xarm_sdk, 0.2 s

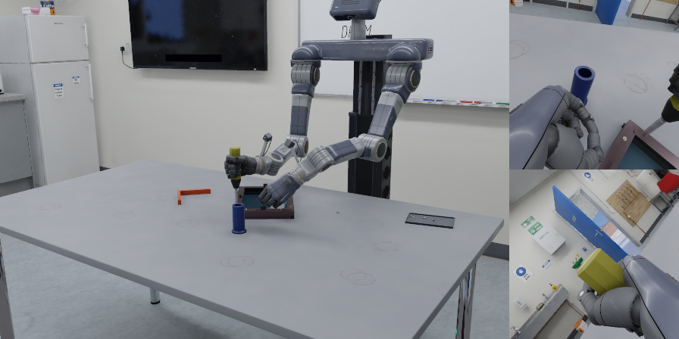R 700 -118 195, 88 48 4, 47 -87 16, 0, tips 36 64 102, 20 35 71, 6 34 71, -9 29 68, -20 28 66. L 647 -36 80, -13 -75 -65, -99 4 15, 0, tips 17 -41 107, 19 -51 108, 6 -44 69, -10 -42 61, -21 -40 55. Base. Camera 1998 937 602, -78 -58 -24, -59 81 -2
right.set_servo_cartesian([700.0, -117.5, 194.6, 77.8, -80.3, 130.6])
right.set_gripper_position(0)
right.move_thumb(36.4, 64.2, 102.4)
right.move_index(19.7, 35.4, 71.1)
right.move_middle(5.5, 33.6, 71.0)
right.move_ring(-8.7, 28.9, 67.8)
right.move_little(-20.3, 28.4, 65.8)
left.set_servo_cartesian([646.7, -36.4, 79.9, 166.8, -47.9, -82.7])
left.set_gripper_position(0)
left.move_thumb(17.3, -41.2, 106.5)
left.move_index(19.2, -50.9, 107.5)
left.move_middle(6.5, -43.7, 69.0)
left.move_ring(-9.9, -41.6, 61.0)
left.move_little(-21.0, -40.3, 55.2)
base.move(0.0, 0.0, 0.0)

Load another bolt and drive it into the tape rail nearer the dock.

right.set_servo_cartesian([699.6, -117.3, 191.7, 71.7, -80.5, 136.4])
right.move_thumb(33.4, 73.7, 96.4)
right.move_index(21.6, 44.4, 53.1)
right.move_middle(5.5, 45.6, 57.0)
right.move_ring(-9.9, 42.9, 51.9)
right.move_little(-21.7, 41.0, 45.4)
left.set_servo_cartesian([647.1, -36.5, 79.3, 166.7, -47.9, -82.7])
left.move_thumb(17.7, -43.2, 105.4)
left.move_index(19.9, -48.4, 106.5)
left.move_middle(6.4, -43.7, 68.3)
left.move_ring(-10.0, -41.9, 60.4)
left.move_little(-21.4, -40.4, 54.5)
